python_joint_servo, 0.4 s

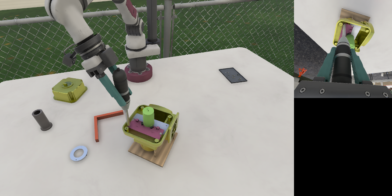R joints 25 41 59 -3 95 -118, 505 -118 264, 22 38 -90, -87 50 0, 35. Camera 866 -125 561, -74 15 -65, 22 97 -4
arm.servo_j([0.433, 0.708, 1.028, -0.050, 1.658, -2.060])
arm.gripper.move(0.035)

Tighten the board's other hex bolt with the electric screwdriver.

arm.servo_j([0.436, 0.711, 1.036, -0.046, 1.651, -2.065])
arm.gripper.move(0.000)
